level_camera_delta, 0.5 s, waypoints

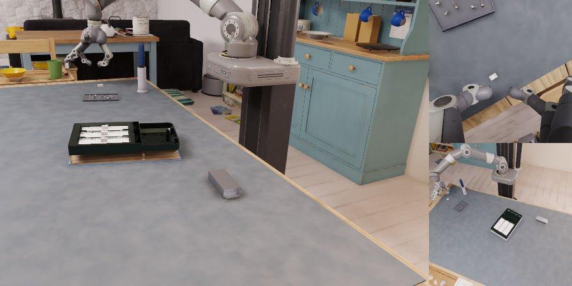R -546 387 1876, -6 100 -1, -99 -6 14, 30, tips 0 -28 158, 30 124 157, 0 25 160, -30 123 158. Base. Camera 490, 2 37 93, 100 -5 0

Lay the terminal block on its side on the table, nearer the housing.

R486500462500494500499t500500500i500500500m500500500r500502498 B500500481
